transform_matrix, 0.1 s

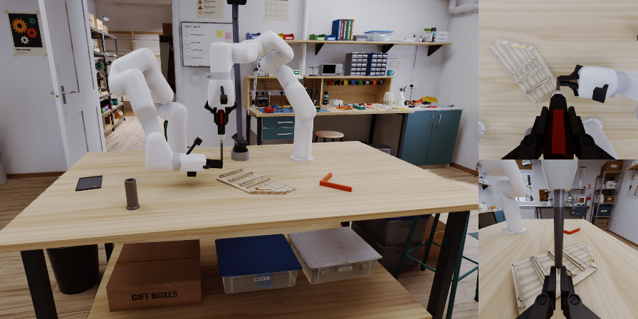R 365 -166 855, 0 99 -10, 100 0 0, 6. L 366 -144 1045, 1 0 -100, 0 -100 0, 28. Camera 1562 -283 1245, -94 17 -30, 17 98 0
right matrix: 0.000 1.000 0.001 0.365 0.102 -0.001 0.995 -0.166 0.995 0.001 -0.102 0.855; gripper: 0.006
left matrix: 1.000 0.002 0.010 0.366 0.002 -1.000 -0.001 -0.144 0.010 0.001 -1.000 1.045; gripper: 0.028

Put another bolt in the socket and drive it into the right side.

right matrix: -0.001 1.000 0.001 0.365 0.101 0.000 0.995 -0.166 0.995 0.001 -0.101 0.855; gripper: 0.017
left matrix: 1.000 0.002 0.011 0.366 0.002 -1.000 0.000 -0.144 0.011 0.000 -1.000 1.046; gripper: 0.000
